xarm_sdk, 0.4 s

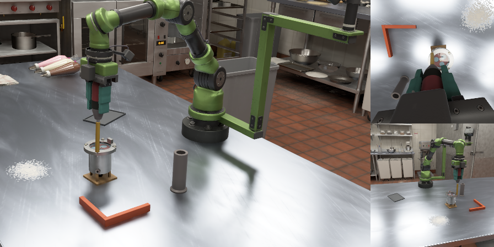R 499 148 231, 4 1 -100, 24 -97 0, 36. Camera 1037 1230 657, -57 -74 -36, -81 59 6
arm.set_servo_cartesian([498.7, 148.2, 230.6, -179.9, -2.1, 13.8])
arm.set_gripper_position(322)

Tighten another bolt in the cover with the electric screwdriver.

arm.set_servo_cartesian([496.4, 147.2, 217.7, -180.1, -0.7, 13.8])
arm.set_gripper_position(232)
